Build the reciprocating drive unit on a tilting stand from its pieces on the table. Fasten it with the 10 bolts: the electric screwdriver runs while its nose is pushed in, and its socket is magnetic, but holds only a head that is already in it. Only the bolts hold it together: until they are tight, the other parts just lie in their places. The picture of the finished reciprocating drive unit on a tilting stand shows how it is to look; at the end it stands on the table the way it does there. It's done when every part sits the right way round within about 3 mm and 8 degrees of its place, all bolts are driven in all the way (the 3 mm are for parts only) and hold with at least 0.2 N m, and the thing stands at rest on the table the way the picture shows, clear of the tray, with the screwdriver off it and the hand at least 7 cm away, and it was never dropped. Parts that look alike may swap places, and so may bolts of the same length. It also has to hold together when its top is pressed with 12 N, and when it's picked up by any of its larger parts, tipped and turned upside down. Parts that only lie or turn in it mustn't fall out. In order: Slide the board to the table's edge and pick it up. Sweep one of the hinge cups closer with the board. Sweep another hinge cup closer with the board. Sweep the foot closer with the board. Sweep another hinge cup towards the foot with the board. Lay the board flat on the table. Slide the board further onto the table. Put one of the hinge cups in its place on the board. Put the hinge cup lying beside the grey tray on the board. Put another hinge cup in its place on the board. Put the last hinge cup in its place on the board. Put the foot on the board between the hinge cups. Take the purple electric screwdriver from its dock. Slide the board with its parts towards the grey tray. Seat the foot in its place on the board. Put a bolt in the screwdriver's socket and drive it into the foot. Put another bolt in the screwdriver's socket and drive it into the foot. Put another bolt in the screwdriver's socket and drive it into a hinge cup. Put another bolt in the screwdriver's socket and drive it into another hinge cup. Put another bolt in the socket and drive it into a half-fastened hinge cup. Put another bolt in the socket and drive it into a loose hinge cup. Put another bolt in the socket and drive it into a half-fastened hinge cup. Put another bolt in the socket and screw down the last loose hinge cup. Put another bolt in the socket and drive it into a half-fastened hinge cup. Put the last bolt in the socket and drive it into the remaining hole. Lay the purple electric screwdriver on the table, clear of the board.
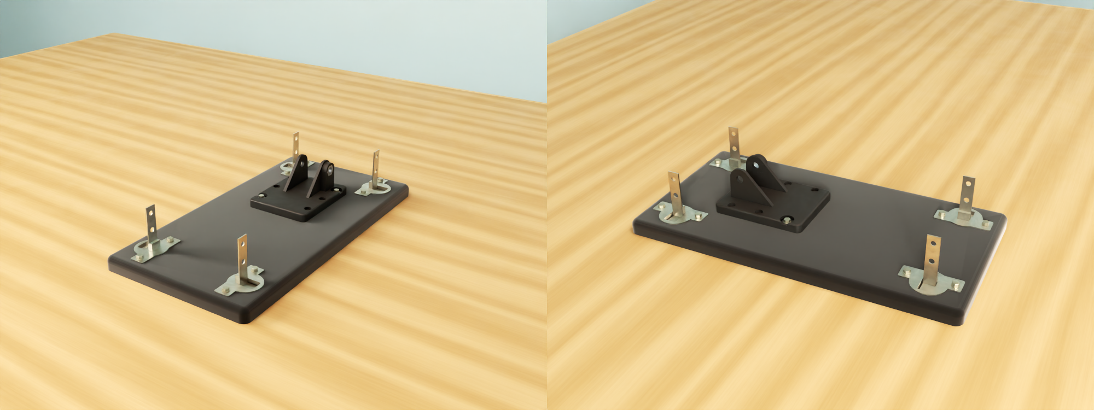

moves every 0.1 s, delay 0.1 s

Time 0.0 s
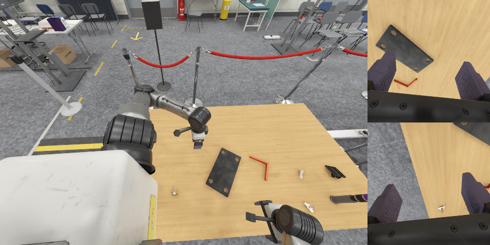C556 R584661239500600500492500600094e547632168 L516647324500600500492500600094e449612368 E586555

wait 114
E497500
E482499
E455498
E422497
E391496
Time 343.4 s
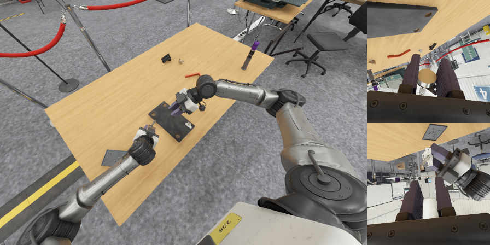C562 R486615323422557474540513409022e602602323 L458637314487554583422443525028e404615221 E464562

R482500490507492509500 L507480502517506519500e500498502
R483505492504496505500 L505484502513504515500
R485507494 L503489502509503510500
R488507495500500501500 L502495501505502505500
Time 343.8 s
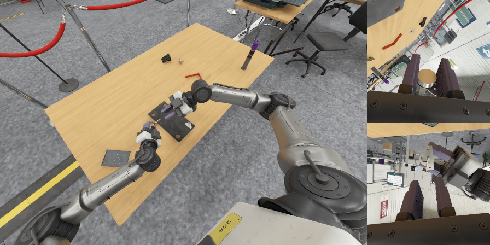C562 R480615320419551471547526416022e598606323 L460630315483532593440422516028e404614222 E464562

R492505497
R496503499
L500500500500500500500
hold
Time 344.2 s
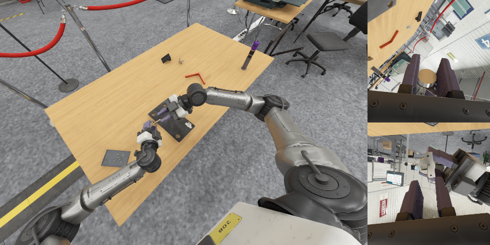C562 R476617318418550471547527416022e594608323 L461629315484527595444418514028e404614222 E464562

R500500500
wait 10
R498501499499501500500
R495502497498502500500
R492504495
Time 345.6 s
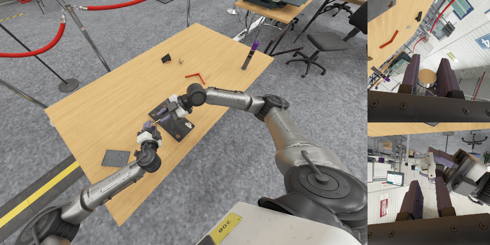C562 R475617318418550471546526415022e594608323 L461629315484527595444418514028e404614222 E464562

R490505495499501500500
R490505495
R491505496500501500500
R493504498
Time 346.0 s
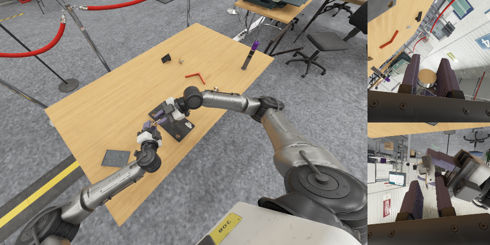C562 R472619316418549472545524414022e590611323 L461629315484527595444418514028e404614222 E464562

R496502499
hold
hold
R500500500
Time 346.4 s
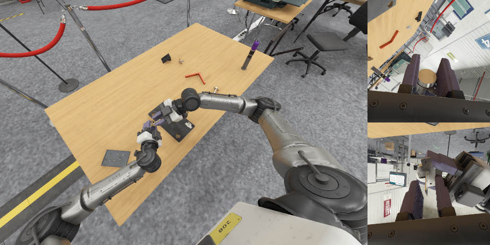C562 R470621315418549472544525414022e588612323 L461629315484527595444418514028e404614222 E464562

hold
R500500500500500500478
hold
hold
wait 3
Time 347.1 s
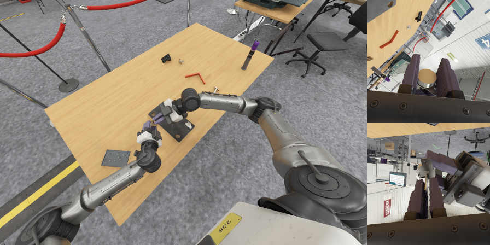C562 R470620315418549472544525414003e588612323 L461629315484527595444418514028e404614222 E464562

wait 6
L500500501500500500514
hold
hold
hold
hold
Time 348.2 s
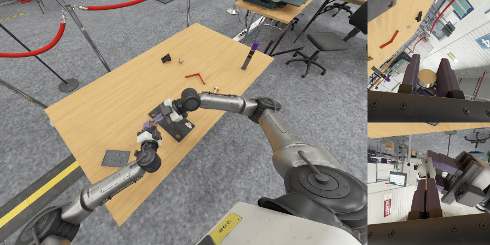C562 R470621315418549472544525414000e589612323 L461629315484527595444418514031e404614222 E464562

hold
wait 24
L500500499
L500499497
L501499493
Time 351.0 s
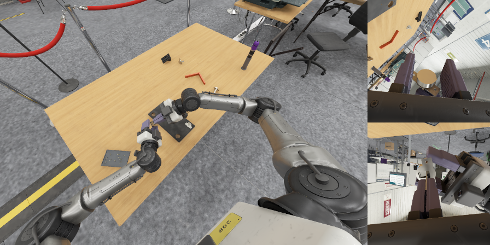C562 R470621315418549472544525414000e588612323 L461629315484527595444418514042e404614222 E464562

L502498489
L503496484500500500518
L503494479
R502498501 L500494475499500498500
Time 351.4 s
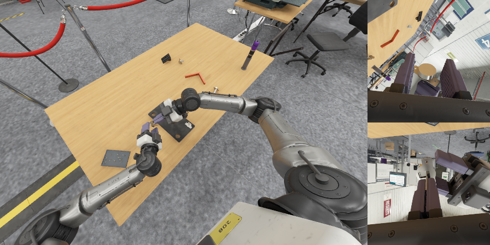C562 R470621315418549472544525414000e588612323 L462627309484527595444418514042e403615218 E464562

R505497502 L492497475498500494500e487497481
R508497504502499499500 L481502477496499490500
R511499505505497498500 L469506479494499486500
R513503504510493497500 L461509481493499483500
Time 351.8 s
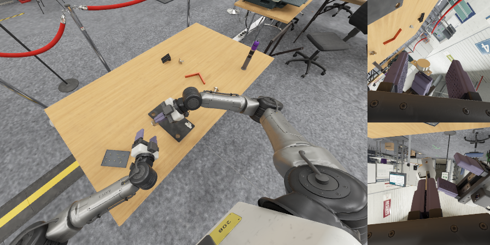C562 R472619317418551472545526415000e591610324 L457627299486533593435426517060e395613207 E464562

R513512503516489495500 L457511483492498482500e476481457
R511518503521486494500 L457511485491497481500
R510522503524483493500 L455511485491497481500
R510525502525481491500 L454513483490497482500
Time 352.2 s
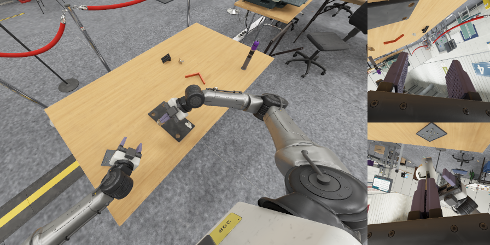C562 R478625318428564474561542433000e592607325 L438632292495547588417449522060e386605188 E464562

R510526501525480490500 L454512481490496482500
R510526502523478490500 L455511482490495482500e488471469
R511525503521477490500 L456512483489495483500
R511524503520476490500 L458511484489495484500
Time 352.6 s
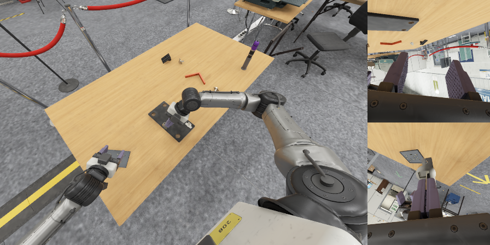C562 R482637319446582480583548473000e589605327 L419637284504560580405477522060e381594175 E464562

R511524502519475489500 L463509485490495486500
R511524502517474488500 L471507488492495489500
R511524503516474488500 L480505492494497493500
R512523503514473488500 L489503495497499496500
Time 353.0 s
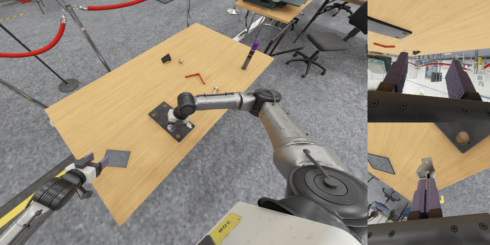C562 R487647319467594487592535519000e584604328 L404641278511569572401498517060e379586170 E464562

R512523503512473487500 L496501498
R511523503510473486500
R510523503509475487500 L500500500499500500500
R508524502507480490500
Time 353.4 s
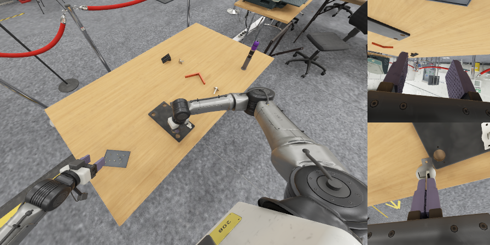C562 R491657320487599494582514555000e579603329 L402641277512570571401500517060e379586169 E464562

R506524501504486493500
R503524500502492496500
R501522499501497498500
R500518498
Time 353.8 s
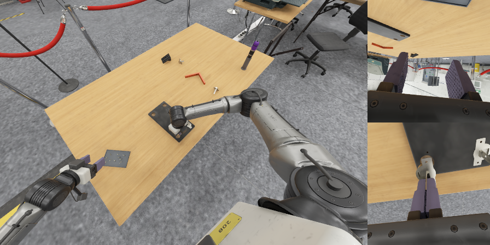C562 R494667321500600500568500573000e575606329 L402641277512570570401500517060e379586169 E464562

R499512499
R500507500
hold
hold
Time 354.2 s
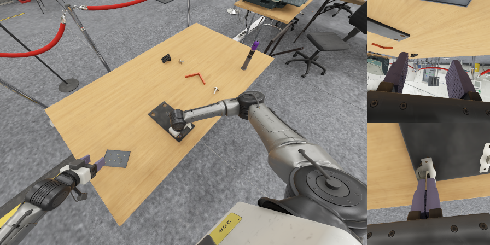C562 R494673320500600500568500573000e574608328 L402641277512570570401500517060e379586169 E464562

hold
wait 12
R499500500498500498500
R499501500495500494500
R499503500493500491500
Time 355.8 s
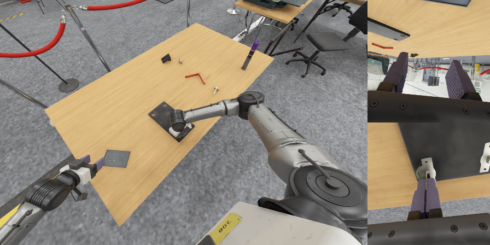C562 R494673320503600498568500573000e572608328 L402641277512570570401500517060e379586169 E464562

R499504501491499490500
R499504501493499493500
R499503501497500496500
hold
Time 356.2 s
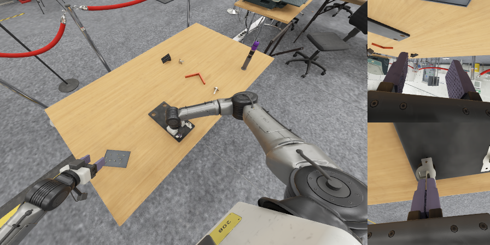C562 R494675321514598488567500574000e567609328 L402641277512570570401500517060e379586169 E464562

R500501500
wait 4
R500501500
R500502500
R500503501
R499503501
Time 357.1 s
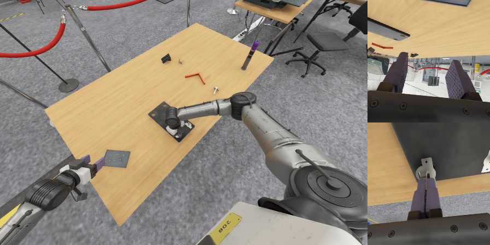C562 R493675321515598487568499574000e566609328 L402641277512570570401500517060e379586169 E464562

R498502501 L500500500
R498501501
R497501502
R497501502501500502500
